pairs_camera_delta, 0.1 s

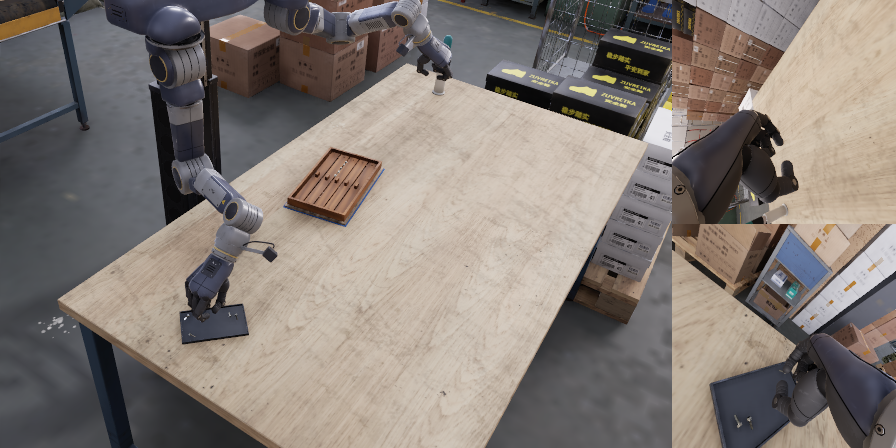R -282 206 1433, -15 83 53, -53 39 -76, 4, tips 18 33 107, 18 61 107, 7 44 74, -10 40 66, -21 39 59. L 290 -441 1930, -2 45 89, -93 -34 15, 13, tips 18 -27 106, 17 -67 107, 7 -43 74, -10 -40 66, -21 -39 59. Base. Camera 1115, 7 -78 -62

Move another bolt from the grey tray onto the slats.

R: position x=-30 y=+15 z=-9 rotation rx=-1.1 ry=+4.3 rz=+3.3 grip=-1 thumb thumb_x=+0 thumb_y=+0 thumb_z=+0 index index_x=+0 index_y=+0 index_z=+0 middle middle_x=+0 middle_y=+0 middle_z=+0 little little_x=+0 little_y=+0 little_z=+1 | L: thumb thumb_x=+0 thumb_y=+0 thumb_z=+1 index index_x=+0 index_y=+0 index_z=+0 middle middle_x=+0 middle_y=+0 middle_z=+0 ring ring_x=+0 ring_y=+0 ring_z=+0 little little_x=+0 little_y=+0 little_z=+0 | base forward=+0 left=+0 turn_left=+0.0
